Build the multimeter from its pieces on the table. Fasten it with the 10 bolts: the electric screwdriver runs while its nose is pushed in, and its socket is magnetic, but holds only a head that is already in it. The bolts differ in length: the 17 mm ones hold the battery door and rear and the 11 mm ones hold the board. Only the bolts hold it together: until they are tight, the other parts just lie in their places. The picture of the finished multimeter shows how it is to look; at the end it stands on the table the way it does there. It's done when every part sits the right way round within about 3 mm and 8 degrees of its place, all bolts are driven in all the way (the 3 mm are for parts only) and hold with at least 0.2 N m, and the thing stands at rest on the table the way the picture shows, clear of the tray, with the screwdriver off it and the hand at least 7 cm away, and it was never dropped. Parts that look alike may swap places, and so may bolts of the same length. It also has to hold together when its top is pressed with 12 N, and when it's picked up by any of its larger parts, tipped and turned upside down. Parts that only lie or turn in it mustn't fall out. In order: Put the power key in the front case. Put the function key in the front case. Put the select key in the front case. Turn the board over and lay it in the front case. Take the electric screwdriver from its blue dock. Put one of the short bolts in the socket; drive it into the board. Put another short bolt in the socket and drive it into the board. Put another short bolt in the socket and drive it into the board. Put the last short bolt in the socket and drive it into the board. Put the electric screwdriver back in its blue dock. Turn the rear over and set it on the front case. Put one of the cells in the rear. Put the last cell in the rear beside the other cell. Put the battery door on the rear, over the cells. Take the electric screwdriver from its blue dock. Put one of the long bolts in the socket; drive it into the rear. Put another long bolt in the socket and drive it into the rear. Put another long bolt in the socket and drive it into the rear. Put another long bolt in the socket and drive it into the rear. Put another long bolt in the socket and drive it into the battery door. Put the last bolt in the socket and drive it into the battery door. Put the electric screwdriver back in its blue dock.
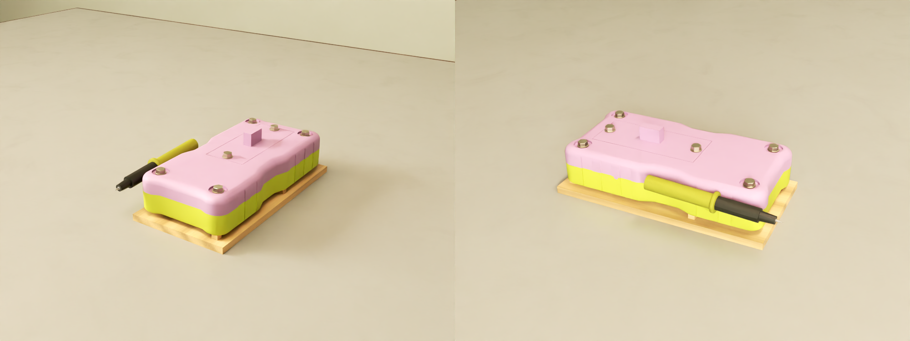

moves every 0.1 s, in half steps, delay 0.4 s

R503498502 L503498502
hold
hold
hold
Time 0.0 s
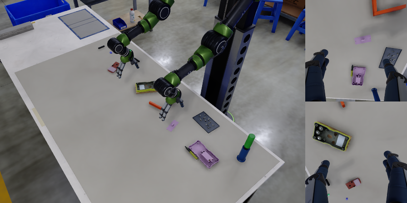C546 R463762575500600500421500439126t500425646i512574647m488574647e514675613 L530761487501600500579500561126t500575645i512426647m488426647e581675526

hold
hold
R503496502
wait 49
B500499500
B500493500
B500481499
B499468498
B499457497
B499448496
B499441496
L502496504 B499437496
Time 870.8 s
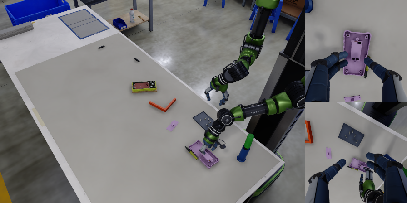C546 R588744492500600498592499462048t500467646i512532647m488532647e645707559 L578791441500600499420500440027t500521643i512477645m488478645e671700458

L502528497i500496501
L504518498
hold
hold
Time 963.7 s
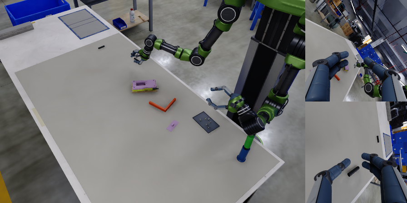C546 R468789646436563544473428564026t500478645i512521646m488521646e579751601 L574713470412501548530424557036t500527646i512474647m488474646e672757494

R515498520454562494500
R514498518453560491500
R512498520453558489500
R514498518451558487500
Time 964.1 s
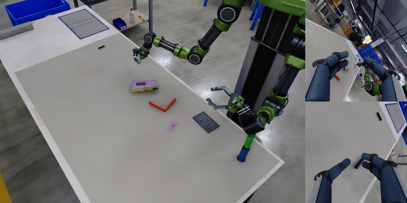C546 R471789649453576546502449586026t500478645i512521646m488521646e576749604 L574713470412501548530424557036t500527646i512474647m488474646e672757494

R514498518451558485500
R514498518452556480500
R514498518452554477500
R512504517455550480500
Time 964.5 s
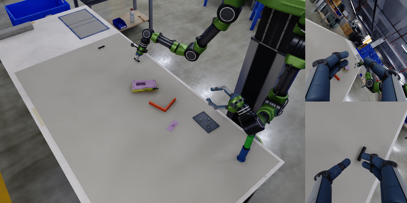C546 R473790652473590535532474591026t500478645i512521646m488521646e570746609 L574713470412501548530424557036t500527646i512474647m488474646e672757494

R510514513461542482500
R508522509471530488500
R508526506485516493500
R506520502
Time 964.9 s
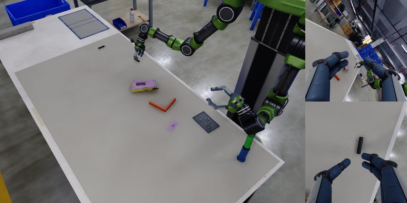C546 R476790655493599513559494580026t500478645i512521646m488521646e564740617 L574713470412501548530424557036t500527646i512474647m488474646e672757494

hold
R503502500500500500500
hold
hold
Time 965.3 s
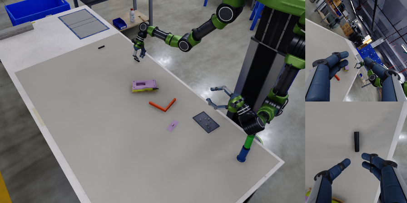C546 R477795656500600500569500572026t500478645i512521646m488521646e561737620 L574713470412501548530424557036t500527646i512474647m488474646e672757494

hold
hold
hold
R503498500
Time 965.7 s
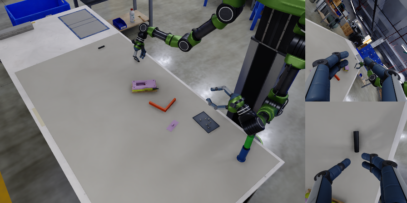C546 R477795656500600500569500572026t500478645i512521646m488521646e561737621 L574713470412501548530424557036t500527646i512474647m488474646e672757494

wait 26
Rt500504500i500497500m500497500
R498500506500502500500t500506498i500496499m500496499
R493504515t500515494i500489496m500489496
R483508528499506502500t500522490i500483494m500482494
R476512534499506502500t500515494i500487496m500487496
R476520534499508502500t500489506i500507504m500507504
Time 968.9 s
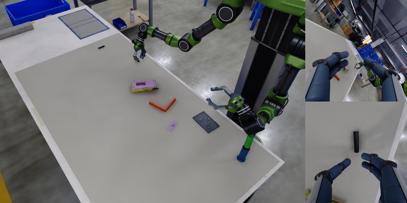C546 R477795656500600500570500572021t500481645i512519646m488519646e561737621 L574713470412501548530424557036t500527646i512474647m488474646e672757494

R479524527502506501500i500511505
R488524516
R494518508m500504501
R499510502t500498500
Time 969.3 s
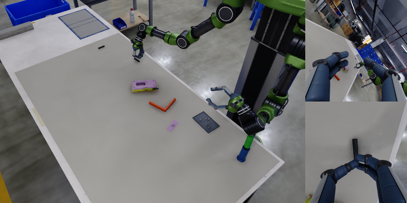C546 R472799662500600499572501569003t500491642i512511645m488511645e557731625 L574713470412501548530424557036t500527646i512474647m488474646e672757494

hold
hold
hold
hold
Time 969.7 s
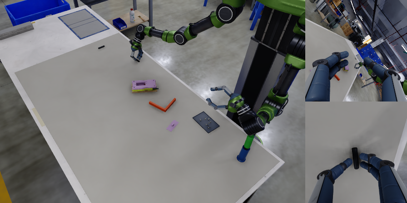C546 R471802663500600500573500568018t500482646i512517647m488517647e554727627 L574713470412501548530424557036t500527646i512474647m488474646e672757494

R503498500
hold
R503500500
R500502500
hold
R501502498
R503502500
hold
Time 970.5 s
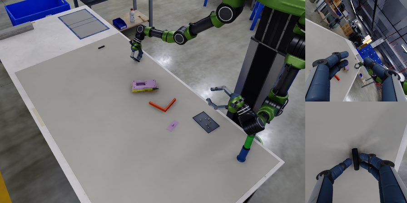C546 R471803663499600500573500568019t500481646i512517647m488517647e554727627 L574713470412501548530424557036t500527646i512474647m488474646e672757494

R503502500
hold
R503502500
hold
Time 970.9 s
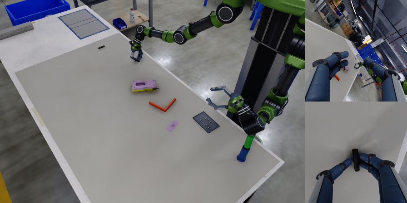C546 R470803663499600500573500568019t500481646i512517647m488517647e553727628 L574713470412501548530424557036t500527646i512474647m488474646e672757494

R503498500
Rm500501500
hold
hold
hold
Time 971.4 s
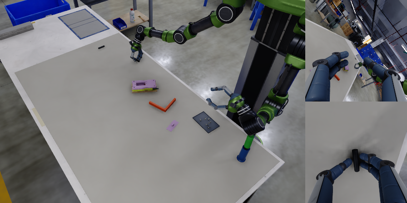C546 R471804663499600500573500568019t500481645i512517647m488517647e553726628 L574713470412501548530424557036t500527646i512474647m488474646e672757494

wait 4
R501496498
hold
Rt500502500i500497500m500498500
Rt500505500i500495500m500495500
Ri500495500
Rt500505500i500495500m500495500
Rt500503500i500494500m500495500
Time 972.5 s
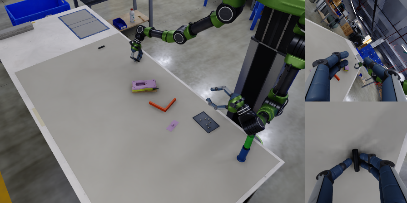C546 R470803663499600500573500568019t500482645i512517647m488518647e553727628 L574713470412501548530424557036t500527646i512474647m488474646e672757494

Rt500501499i500498499m500499499
Rt500505498i500496498m500497498
Rt500509496i500494497m500495497
Rt500511496i500493497m500493498
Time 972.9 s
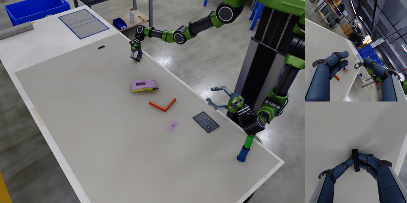C546 R470803663499600500573500568010t500486646i512512647m488513647e553727628 L574713470412501548530424557036t500527646i512474647m488474646e672757494

Rt500510496m500493498
Ri500492497
Rt500508497
hold
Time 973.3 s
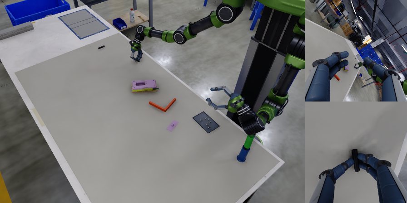C546 R470803663499600500573500568008t500487645i512512647m488513646e553727628 L574713470412501548530424557036t500527646i512474647m488474646e672757494

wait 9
R504496498 L503498500
R504488498e499488502 L503490500e500490500
R503472500e499472502 L503474500e500474500
R503452500e496450502 L503454500e500454500
R503438500e496436502 L504440501e500440500
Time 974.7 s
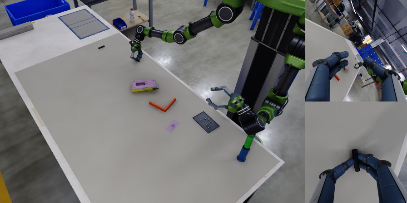C546 R470803663499600500573500568008t500487645i512512647m488513647e553727627 L574713470412501548530424557036t500527646i512474647m488474646e672757494

R503430500e499428502 L506430499e500430500
R503428500e497424500 L504430498e500428500
R503436500e499428502 L504438498e500430500
R504450498e499440502 L503454500e503442502
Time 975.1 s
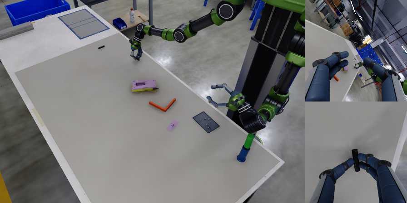C546 R470797663500600500573500568008t500487645i512512647m488513647e553721627 L574706470412501548530424557036t500527646i512474647m488474646e671751494

R504470498 L503472500
L503488500
hold
hold
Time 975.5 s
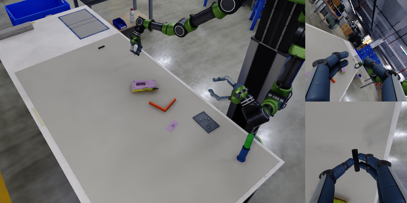C546 R470786663500600500573500568008t500487645i512512647m488513647e553711628 L574696470412501548530424557036t500527646i512474647m488474646e671741493

hold
hold
Rm500492497
hold
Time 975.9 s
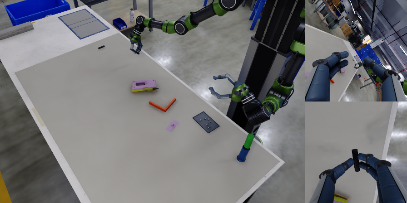C546 R470785663499600500573500568008t500487645i512512647m488513647e553709627 L574694470412501548530424557036t500527646i512474647m488474646e671738494

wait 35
Ri500491496
R500494490
R499490476500498500500
R489480453500494500500i500492497
R479468433500492500500
